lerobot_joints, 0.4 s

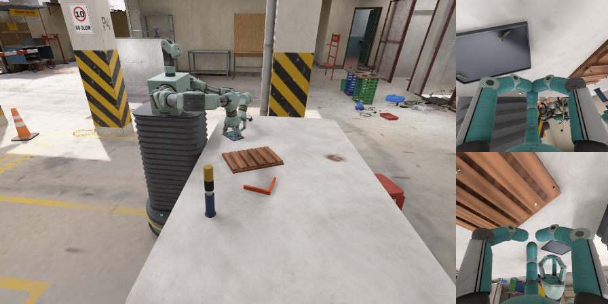R joints 106 48 -110 121 -105 74 98, 440 -166 136, 8 25 -96, -67 73 13, 14, tips 0 -15 132, 13 7 132, -13 7 133. L joints 63 37 -68 106 -116 97 9, 426 74 60, -21 -46 -86, 91 -41 0, 0, tips 0 8 131, 7 -4 131, -7 -4 131. Torso joints 294. Base. Camera 585 -1430 702, -13 88 -47, 99 14 0
{"right_j1.pos": 105.8, "right_j2.pos": 48.4, "right_j3.pos": -109.6, "right_j4.pos": 121.1, "right_j5.pos": -105.3, "right_j6.pos": 73.8, "right_j7.pos": 97.7, "right_grip.pos": 10, "right_thumb_x.pos": 0.0, "right_thumb_y.pos": -15.0, "right_thumb_z.pos": 132.5, "right_index_x.pos": 13.0, "right_index_y.pos": 7.3, "right_index_z.pos": 132.5, "right_middle_x.pos": -13.1, "right_middle_y.pos": 7.3, "right_middle_z.pos": 132.5, "left_j1.pos": 62.7, "left_j2.pos": 37.1, "left_j3.pos": -67.8, "left_j4.pos": 105.7, "left_j5.pos": -115.6, "left_j6.pos": 97.0, "left_j7.pos": 9.2, "left_grip.pos": 0, "left_thumb_x.pos": 0.0, "left_thumb_y.pos": 8.0, "left_thumb_z.pos": 131.4, "left_index_x.pos": 7.2, "left_index_y.pos": -3.6, "left_index_z.pos": 131.1, "left_middle_x.pos": -7.1, "left_middle_y.pos": -3.8, "left_middle_z.pos": 131.1, "t1.pos": 293.9, "forward.pos": 0.0, "left.pos": 0.0, "turn_left.pos": 0.0}

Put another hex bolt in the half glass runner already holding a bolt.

{"right_j1.pos": 101.3, "right_j2.pos": 39.8, "right_j3.pos": -101.7, "right_j4.pos": 125.1, "right_j5.pos": -109.9, "right_j6.pos": 65.5, "right_j7.pos": 116.7, "right_grip.pos": 10, "right_thumb_x.pos": 0.0, "right_thumb_y.pos": -14.4, "right_thumb_z.pos": 132.5, "right_index_x.pos": 12.3, "right_index_y.pos": 7.2, "right_index_z.pos": 132.1, "right_middle_x.pos": -12.5, "right_middle_y.pos": 7.3, "right_middle_z.pos": 132.4, "left_j1.pos": 52.8, "left_j2.pos": 35.5, "left_j3.pos": -55.2, "left_j4.pos": 103.4, "left_j5.pos": -114.9, "left_j6.pos": 98.7, "left_j7.pos": 53.7, "left_grip.pos": 0, "left_thumb_x.pos": 0.0, "left_thumb_y.pos": 6.7, "left_thumb_z.pos": 130.3, "left_index_x.pos": 4.3, "left_index_y.pos": -2.8, "left_index_z.pos": 129.5, "left_middle_x.pos": -4.1, "left_middle_y.pos": -1.9, "left_middle_z.pos": 129.1, "t1.pos": 295.0, "forward.pos": 0.0, "left.pos": -0.1, "turn_left.pos": 0.0}
